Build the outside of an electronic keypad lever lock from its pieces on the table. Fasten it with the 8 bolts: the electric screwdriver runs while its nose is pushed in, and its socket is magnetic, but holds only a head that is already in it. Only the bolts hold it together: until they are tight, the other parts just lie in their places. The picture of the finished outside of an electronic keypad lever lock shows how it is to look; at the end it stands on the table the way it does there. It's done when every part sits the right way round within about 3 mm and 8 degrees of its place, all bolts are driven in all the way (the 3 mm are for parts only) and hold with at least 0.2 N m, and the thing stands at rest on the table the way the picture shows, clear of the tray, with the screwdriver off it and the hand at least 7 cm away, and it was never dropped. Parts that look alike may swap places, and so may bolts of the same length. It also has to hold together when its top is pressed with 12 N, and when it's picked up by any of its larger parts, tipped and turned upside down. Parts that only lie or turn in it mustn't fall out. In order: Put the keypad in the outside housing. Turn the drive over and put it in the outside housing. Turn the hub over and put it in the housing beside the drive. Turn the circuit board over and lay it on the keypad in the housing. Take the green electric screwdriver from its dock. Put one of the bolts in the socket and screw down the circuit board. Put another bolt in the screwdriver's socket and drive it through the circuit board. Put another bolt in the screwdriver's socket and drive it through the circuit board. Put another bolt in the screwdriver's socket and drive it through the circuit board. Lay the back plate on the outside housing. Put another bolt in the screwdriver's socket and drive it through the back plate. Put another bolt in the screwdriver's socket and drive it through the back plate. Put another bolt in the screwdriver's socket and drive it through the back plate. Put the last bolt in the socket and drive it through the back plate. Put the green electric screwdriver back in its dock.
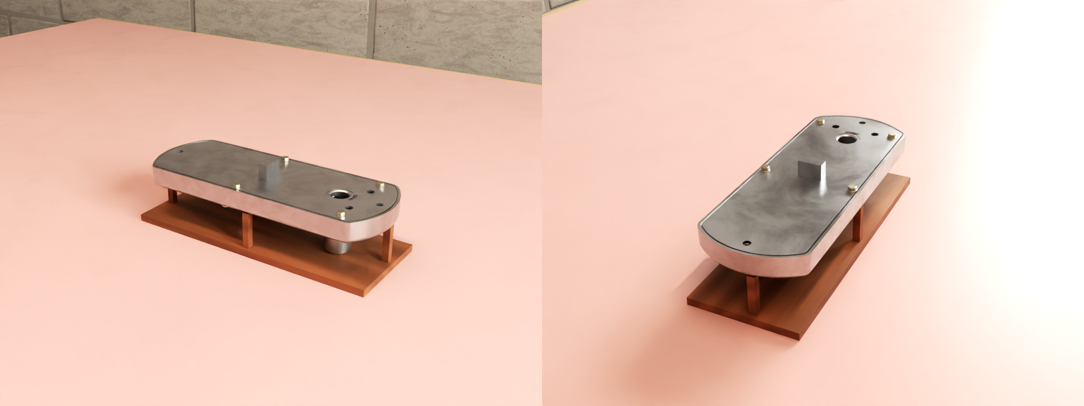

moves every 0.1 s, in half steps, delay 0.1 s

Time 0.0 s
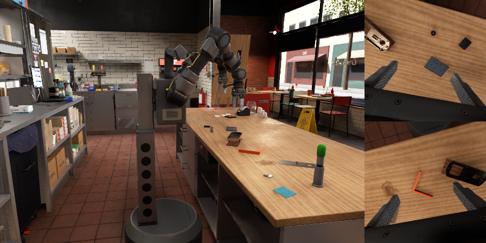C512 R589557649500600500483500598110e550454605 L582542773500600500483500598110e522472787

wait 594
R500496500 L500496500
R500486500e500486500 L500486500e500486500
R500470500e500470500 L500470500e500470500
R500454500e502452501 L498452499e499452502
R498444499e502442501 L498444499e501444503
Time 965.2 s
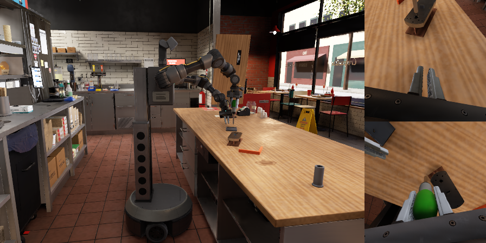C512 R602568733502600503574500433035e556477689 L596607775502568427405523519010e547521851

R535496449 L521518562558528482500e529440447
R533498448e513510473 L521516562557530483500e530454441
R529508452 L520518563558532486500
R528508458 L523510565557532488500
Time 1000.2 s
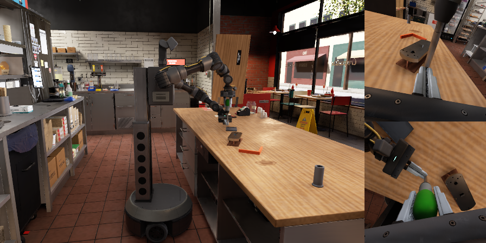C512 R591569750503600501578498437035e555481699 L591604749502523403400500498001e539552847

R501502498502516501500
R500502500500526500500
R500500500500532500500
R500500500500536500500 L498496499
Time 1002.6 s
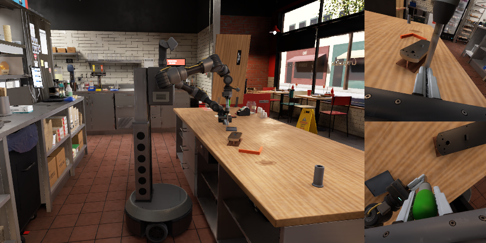C512 R591570749503600498463500407035e556484700 L591604749503524403400500497001e539552848

R500502500
hold
hold
R500502500
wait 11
R500500500502496501500
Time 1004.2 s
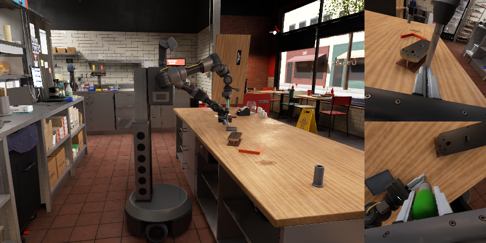C512 R591570749503600498465500406035e555483700 L591604749503524403400500497001e539552848

R500498500502490501500
R500498500500480500500
R499498502501472498500
R499500502501466498500
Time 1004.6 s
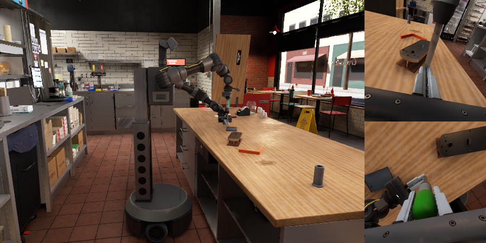C512 R591569749503600499474500403035e555483700 L591604749503523403400500497001e539552848

R500500500500464500500
R500500500500464500500
R500500500502464501500
R500500500500464500500
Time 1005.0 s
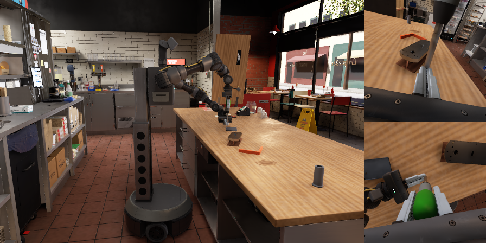C512 R591569749503600500498500400035e555481700 L591604749503523403400500497001e539552848

R498500499500464500500e496486498
R498500499501464498500
R498500499501464498500
R500500500500464500500
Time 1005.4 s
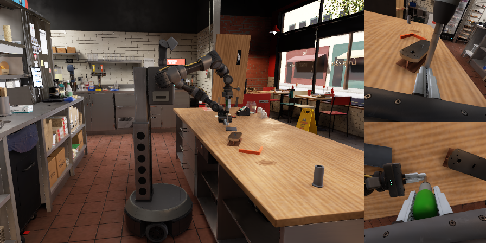C512 R591569749504600501523500403035e554479699 L591604749503523403400500497001e539552847

R500500500500464500500
R501500503500466500500
R499500502500464500500
R498498499500464500500
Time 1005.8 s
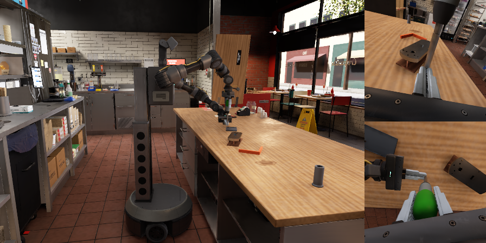C512 R591570749503600501546500411035e554478699 L591604749503523403400500497001e539552847

R498498499501464498500
R498498499501466498500e500500496
R500500500500464500500
R500500500500464500500
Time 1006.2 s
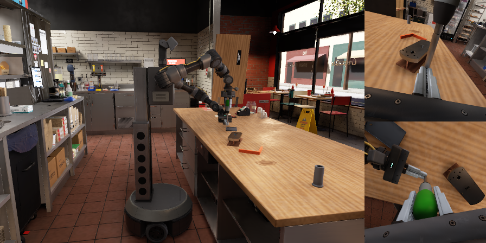C512 R591569749503600502566500425035e553477699 L591604749503523403400500497001e539552847

R500498500500464500500
R500498500500478500500e504504497
R500498500500496500500
R500500500500506500500
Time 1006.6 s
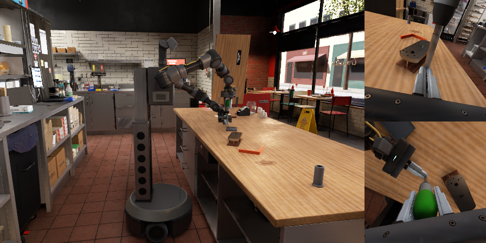C512 R591570749502600503580500439035e553477699 L591603749503523403400500497001e539552848

hold
R500500500
hold
hold
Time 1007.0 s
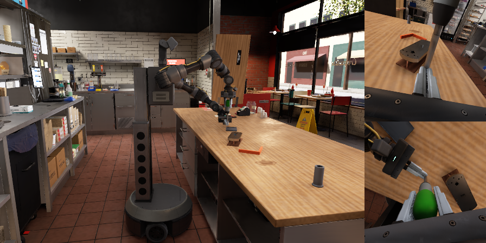C512 R591570749502600503578500437035e554478699 L591604749503523403400500497001e539552848

hold
hold
hold
hold
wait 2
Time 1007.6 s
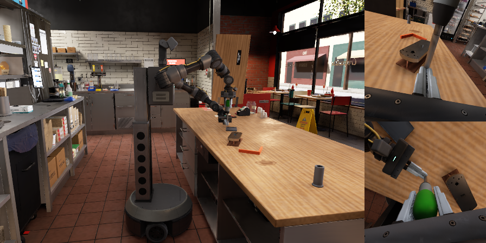C512 R591570749502600503578500437035e554478699 L591604749503523403400500497001e539552848

hold
hold
hold
hold
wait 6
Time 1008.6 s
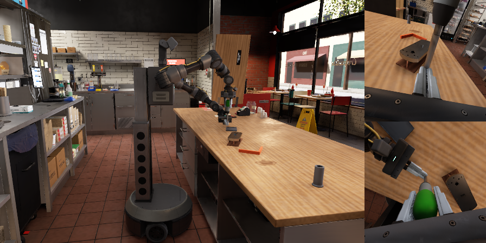C512 R591570749502600503578500437035e554478699 L591604749503523403400500497001e539552848

L500500500500500500514
L500500500500500500510
hold
hold
